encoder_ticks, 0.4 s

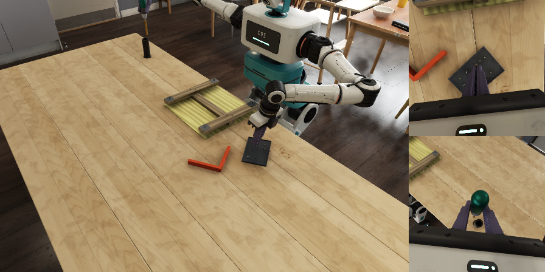R joints 142 83 -98 48 -80 110 120, 385 -653 290, 51 33 -80, 55 -83 1, 32. L joints 86 67 -85 106 -83 84 -49, 437 297 39, 1 -19 -98, -100 -4 -1, 2. Torso joints 227. Base. Camera 1138 889 839, -46 -61 -65, -80 60 -1
3663,2996,928,2596,1143,3301,3417,32,3025,2813,1083,3256,1105,3007,1487,2,227,0,0,2048

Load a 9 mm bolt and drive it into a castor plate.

3619,3063,956,2881,1237,3280,3570,0,2908,2876,1156,3233,1383,2807,1317,0,227,0,0,2048
